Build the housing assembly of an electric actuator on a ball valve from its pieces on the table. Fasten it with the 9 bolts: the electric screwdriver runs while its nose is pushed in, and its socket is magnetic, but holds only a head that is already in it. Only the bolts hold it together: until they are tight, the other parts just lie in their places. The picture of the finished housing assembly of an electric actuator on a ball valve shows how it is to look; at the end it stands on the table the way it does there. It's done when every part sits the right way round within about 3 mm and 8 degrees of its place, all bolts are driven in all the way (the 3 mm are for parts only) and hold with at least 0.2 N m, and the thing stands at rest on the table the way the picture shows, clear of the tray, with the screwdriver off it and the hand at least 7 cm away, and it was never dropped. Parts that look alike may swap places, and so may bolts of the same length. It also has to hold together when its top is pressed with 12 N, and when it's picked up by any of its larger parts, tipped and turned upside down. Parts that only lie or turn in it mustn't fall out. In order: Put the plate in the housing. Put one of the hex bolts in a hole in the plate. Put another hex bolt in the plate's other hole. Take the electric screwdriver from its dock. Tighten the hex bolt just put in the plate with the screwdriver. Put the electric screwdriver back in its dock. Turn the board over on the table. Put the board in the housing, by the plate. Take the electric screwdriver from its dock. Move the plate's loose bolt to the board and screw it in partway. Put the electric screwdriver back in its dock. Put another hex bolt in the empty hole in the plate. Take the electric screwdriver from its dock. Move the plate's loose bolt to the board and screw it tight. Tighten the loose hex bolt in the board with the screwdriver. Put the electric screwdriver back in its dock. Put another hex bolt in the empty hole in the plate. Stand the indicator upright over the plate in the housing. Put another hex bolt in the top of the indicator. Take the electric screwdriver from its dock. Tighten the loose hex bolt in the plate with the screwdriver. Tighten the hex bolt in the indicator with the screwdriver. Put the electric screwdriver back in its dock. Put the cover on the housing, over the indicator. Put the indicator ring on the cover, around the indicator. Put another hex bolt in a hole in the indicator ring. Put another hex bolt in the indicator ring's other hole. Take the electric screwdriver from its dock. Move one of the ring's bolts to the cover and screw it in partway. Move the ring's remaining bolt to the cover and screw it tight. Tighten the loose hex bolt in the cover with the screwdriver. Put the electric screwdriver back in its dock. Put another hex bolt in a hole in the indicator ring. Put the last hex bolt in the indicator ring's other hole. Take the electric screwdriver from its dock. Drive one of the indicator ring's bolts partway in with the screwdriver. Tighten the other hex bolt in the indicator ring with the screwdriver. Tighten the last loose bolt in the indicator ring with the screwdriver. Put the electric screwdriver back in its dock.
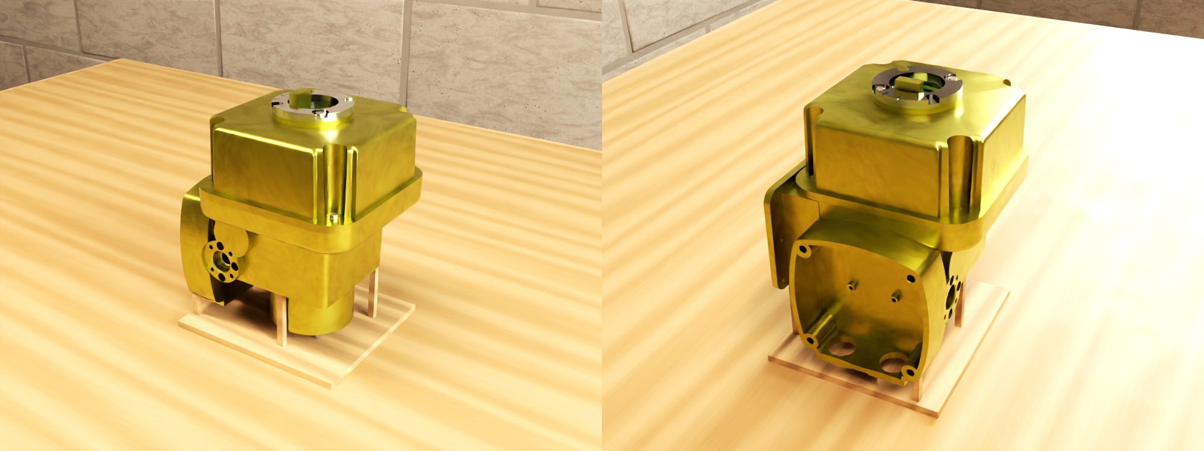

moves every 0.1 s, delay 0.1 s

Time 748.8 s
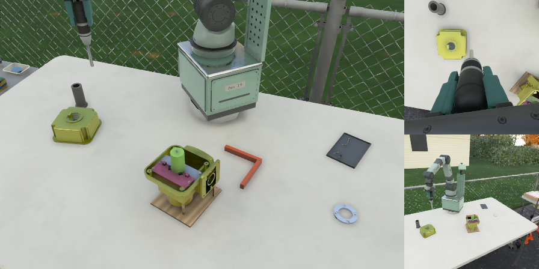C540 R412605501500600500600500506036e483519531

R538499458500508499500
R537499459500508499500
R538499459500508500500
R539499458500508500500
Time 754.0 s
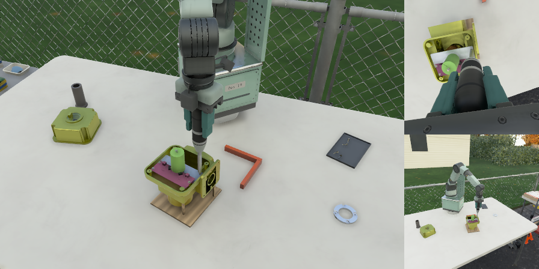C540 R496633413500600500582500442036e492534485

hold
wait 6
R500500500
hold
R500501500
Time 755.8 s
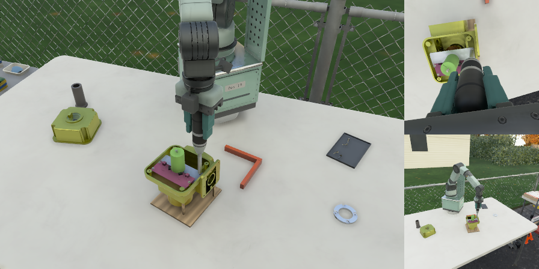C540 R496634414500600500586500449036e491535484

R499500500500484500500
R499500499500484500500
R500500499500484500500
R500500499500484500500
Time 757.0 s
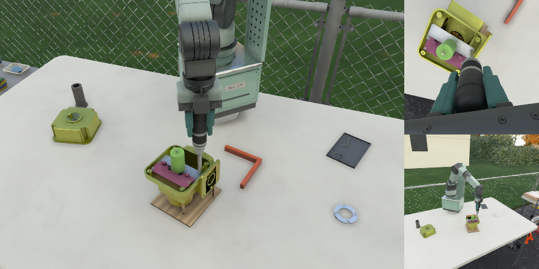C540 R496634414500600500599500516036e486536485

R500500500500485500500
R500500499500484500500
R500500499501484500500
R500500500500485500500
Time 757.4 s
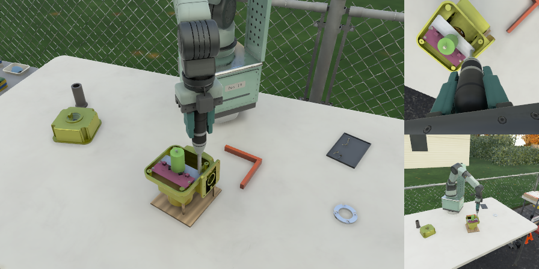C540 R496634414500600500592500538036e483536485

R500500500500491500500
R500500500500497500500
hold
hold
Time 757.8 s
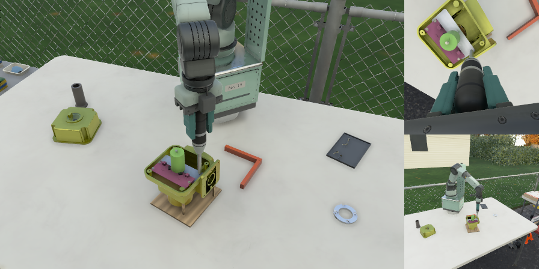C540 R496634414501600500586500551036e482537485

Re511497499
hold
hold
hold
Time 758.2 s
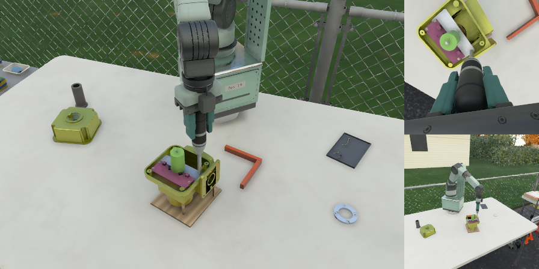C540 R496634414500600500586500551036e485536485

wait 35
R500501500
R500502500
hold
R500503500
hold
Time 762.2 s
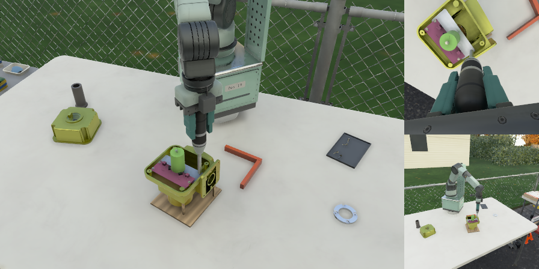C540 R496634414500600500586500551036e485536485

hold
hold
R500503500
hold
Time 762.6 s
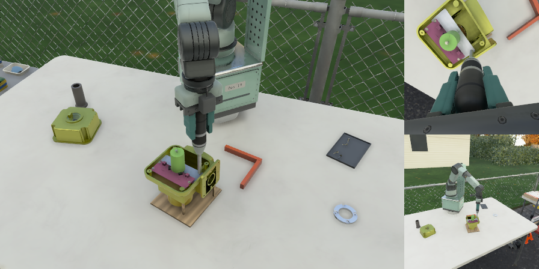C540 R496634414500600500586500551036e485536484

hold
hold
hold
R500503500
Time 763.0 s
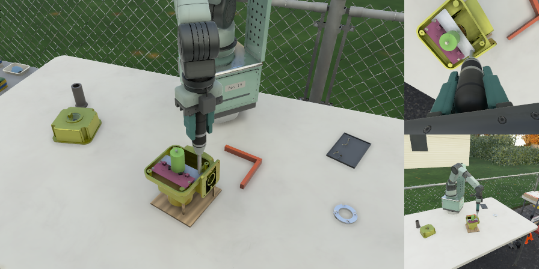C540 R496635414500600500586500551036e485536484

hold
hold
hold
hold
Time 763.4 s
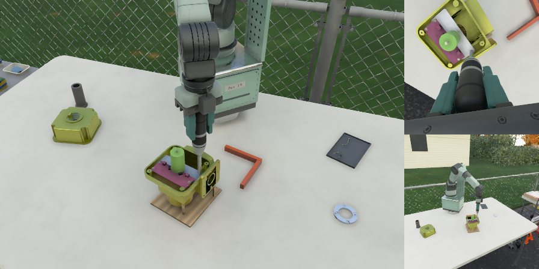C540 R496635414500600500586500551036e485536484

R500503500
hold
hold
hold
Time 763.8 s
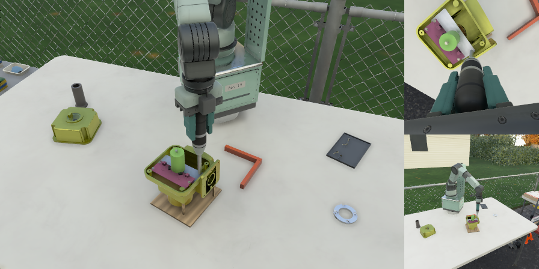C540 R496635414500600500586500551036e485537484

hold
hold
hold
hold
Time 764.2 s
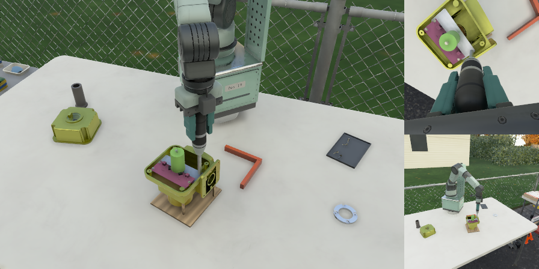C540 R496635414500600500586500551036e485537484

Re505499499
hold
hold
R500503500
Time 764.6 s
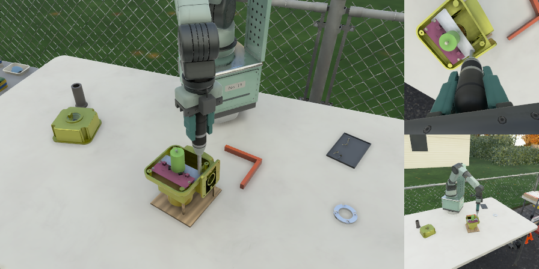C540 R496635414500600500586500551036e486536484

hold
R500503500
hold
R500503500
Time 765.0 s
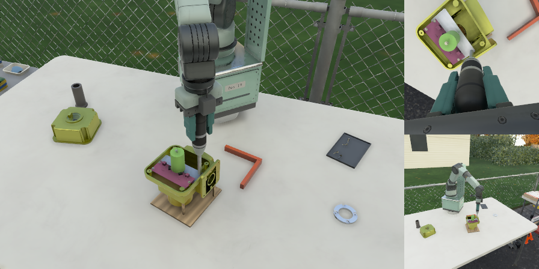C540 R496635414500600500586500551036e486536484

hold
R500503500
hold
R500504500
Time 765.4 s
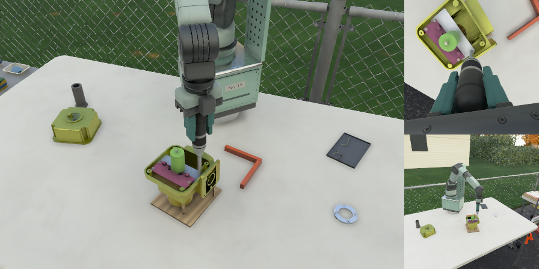C540 R496636414500600500586500551036e486536484

hold
hold
hold
hold
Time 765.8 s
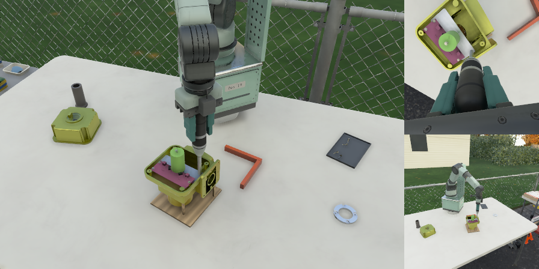C540 R496636414500600500586500551036e486536484

hold
R500503501
hold
R500503500
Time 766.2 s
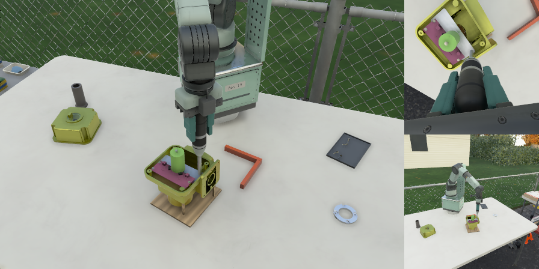C540 R496636414500600500586500551036e486536484

R500503500
R500504500
hold
R500503500
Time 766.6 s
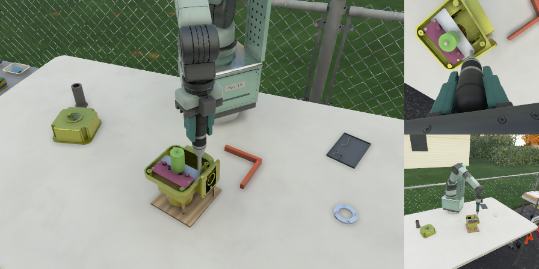C540 R496636414500600500586500551036e486536484

hold
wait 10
R500500500
R500495501
R500488501500501500500
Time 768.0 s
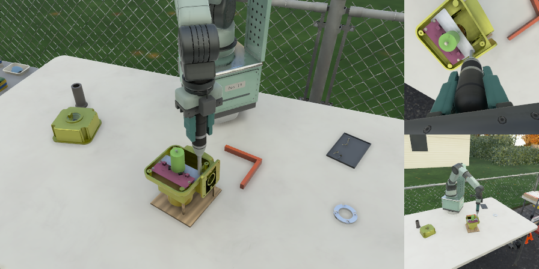C540 R496636414500600500586500551036e486536484

R500482501500503500500
R499478500500509500500
R497480500500515500500
R496482501500518500500
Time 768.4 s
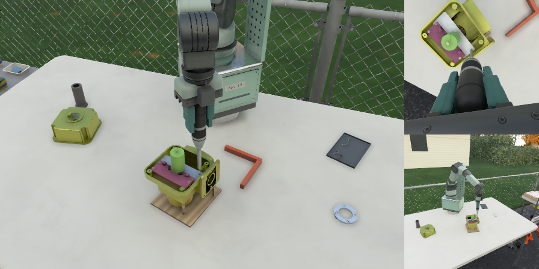C540 R496629414500600500590500543036e487534487

R495482501500519500500
R495482501500520500500
R495483501500519500500
R494484500500519500500
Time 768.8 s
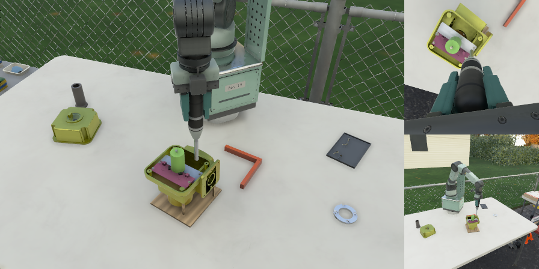C540 R494622415500600500599500516036e489531489

R494484500500519500500
R493484501500520500500
R492486501500519500500
R490488501500519500500
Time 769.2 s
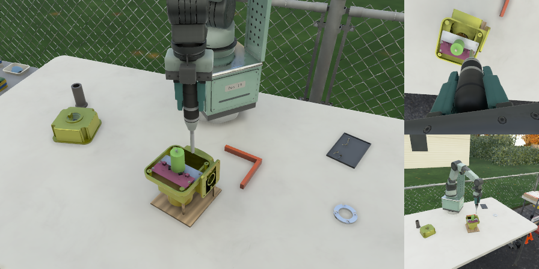C540 R491616415500600500599500488036e491530492

R488491502500519500500
R486493504500520500500
R485494504500519500500
R486495503500517500500
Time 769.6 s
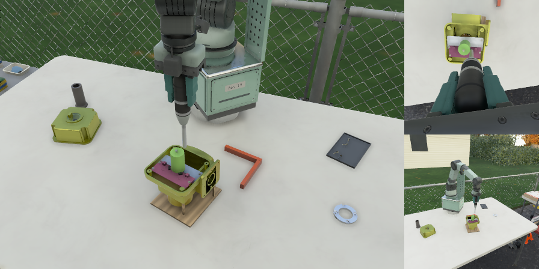C540 R486612416500600500592499461036e491529493

R487496501500515500500
R491497501500511501500
R494498501500507500500
R498498501500503500500
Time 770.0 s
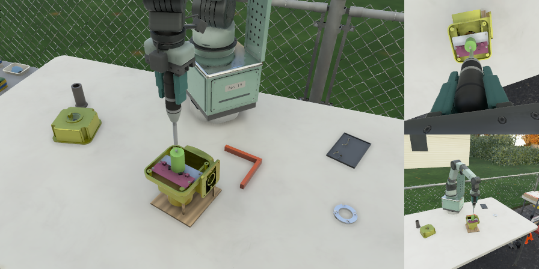C540 R482611417500600500583500444036e491528494

hold
hold
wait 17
R500500500
R500502500
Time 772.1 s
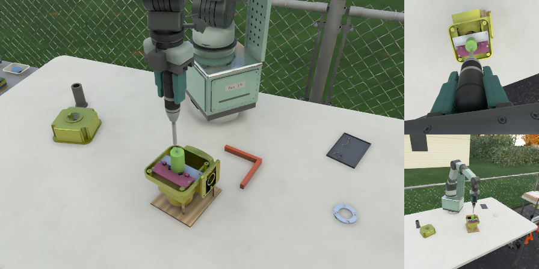C540 R481611417500600500582500442036e491528495

R500505501
R500509502
R500512502
R500511502
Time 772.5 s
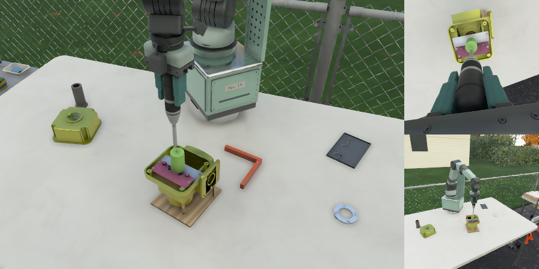C540 R481613417500600499582500442036e491528494

R501507501
R501503501
R500501500
hold
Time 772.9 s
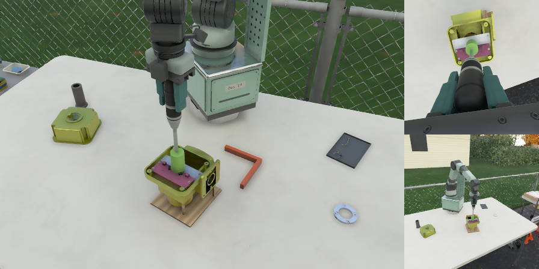C540 R481617418500600500582500442036e491529494

hold
R500499500
hold
hold
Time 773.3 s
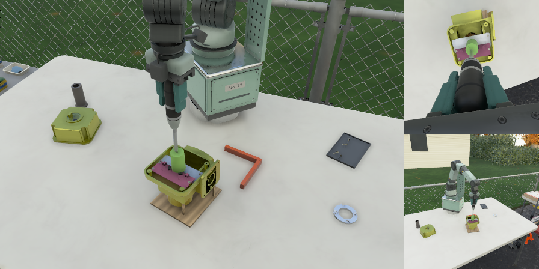C540 R481617418500600500582500442036e490529493

hold
hold
R500500500
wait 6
R501500501500494500500
R502500501500488500500
R502500501500485500500
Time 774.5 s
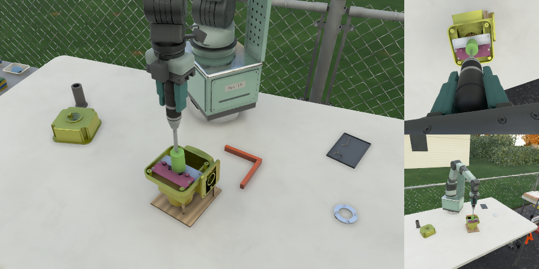C540 R481618418500600499585500447036e490529494

R501500501501484500500
R499500500501484500500
R498499499500484500500
R499499499500484500500
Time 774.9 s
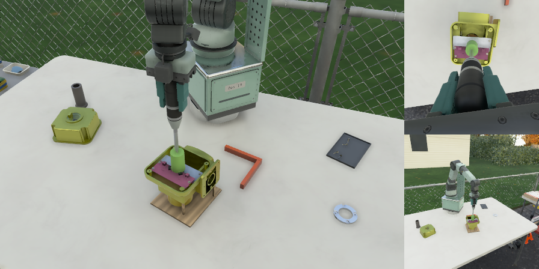C540 R482618418500600500595500468036e489529494

R499499499500485500500
R499500499500485501500
R500500499500484501500
R501500500500484501500
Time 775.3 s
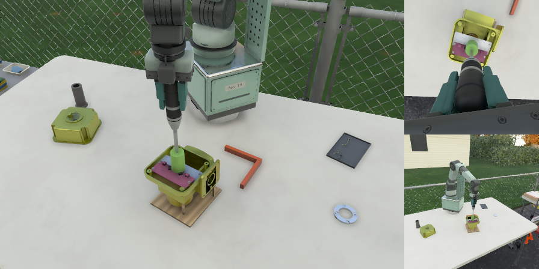C540 R482618418500600500599500490036e488529494

R501500500499484500500
R500500501499484500500
R500500501500484500500
R500500501500485500500
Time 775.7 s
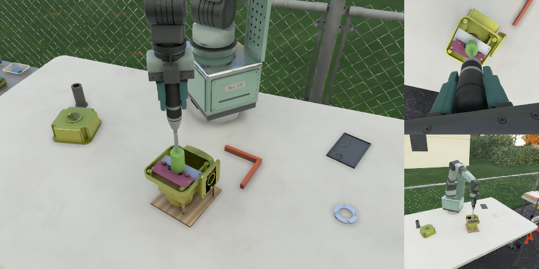C540 R482618418500600500599500514036e486529494

R500500501500485500500
R500500500500484501500
R500500499500484501500
R499500499500484500500
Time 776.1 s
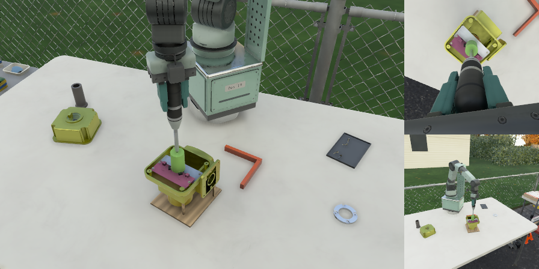C540 R482618418500600500594500535036e485530494

R499500500500485500500
R499500500500491501500
hold
hold
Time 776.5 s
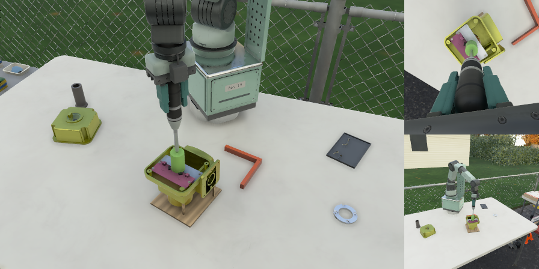C540 R482618418501600500586499551036e484530494

hold
hold
hold
hold
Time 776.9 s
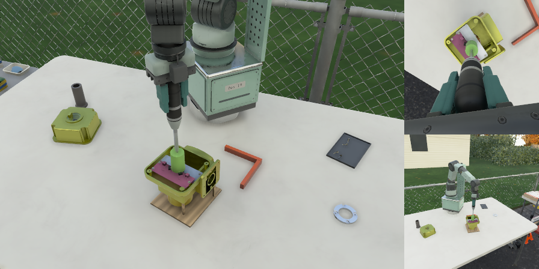C540 R482618418501600500586499550036e484530494

hold
hold
hold
hold
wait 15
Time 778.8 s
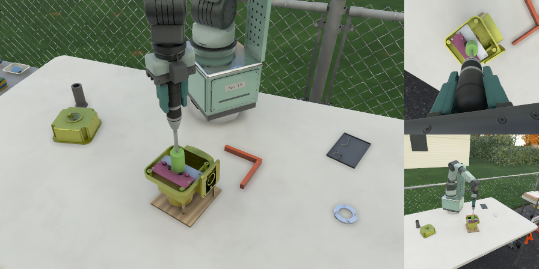C540 R482618418501600500586500550036e484530494

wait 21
R500501500
R500502500
R500503500
hold
hold
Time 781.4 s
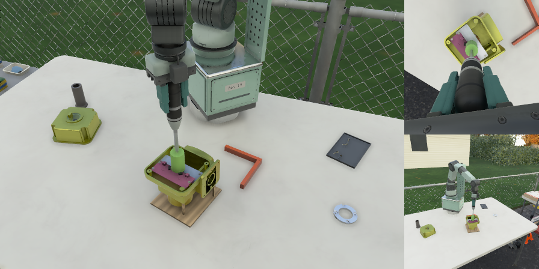C540 R482618418501600500586499550036e484530494

R499502500
R499503500
hold
hold
hold
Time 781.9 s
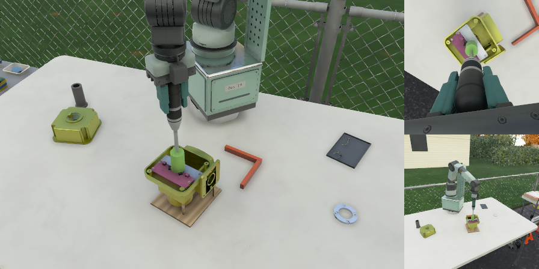C540 R482619418501600500586499550036e483530494

hold
R499503500
hold
hold
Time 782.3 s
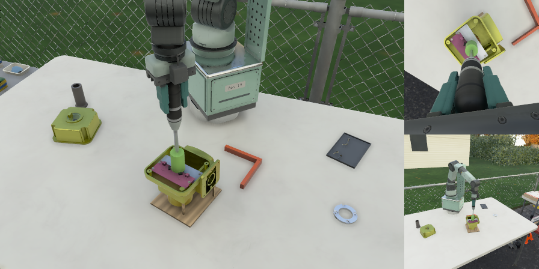C540 R482619418501600500586499550036e483530494

hold
hold
hold
R499503500
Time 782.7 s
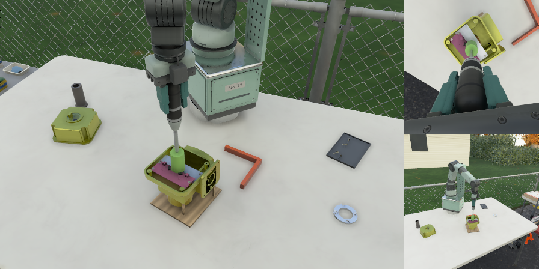C540 R482619418501600500586499550036e483530494

hold
hold
hold
hold
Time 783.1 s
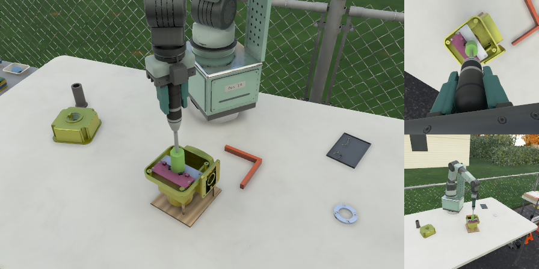C540 R482619418501600500586499550036e483530494

hold
hold
Re504499499
hold
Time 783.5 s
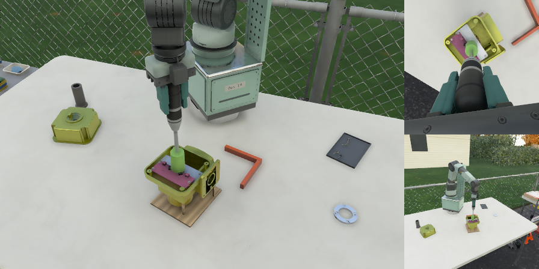C540 R482619418501600500586499550036e483530494

R500502500
hold
R499503500
R499503500
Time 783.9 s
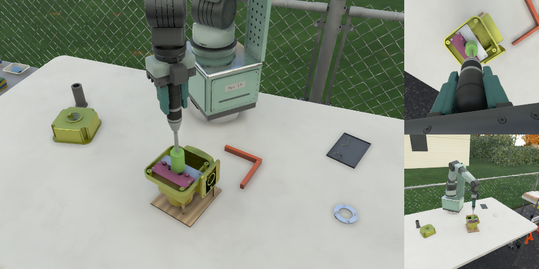C540 R482619418501600500586499550036e484530494

R499503500
hold
R499503500
hold
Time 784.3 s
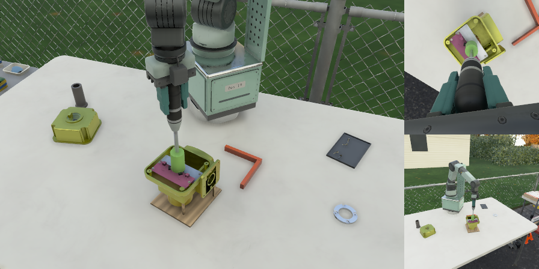C540 R482619418501600500586499550036e484530494

R499503500
hold
R499504500
hold
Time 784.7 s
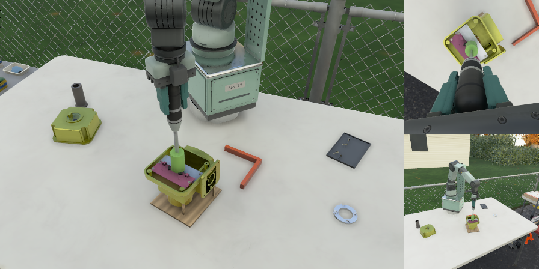C540 R482620418501600500586499550036e484530494

hold
hold
hold
hold
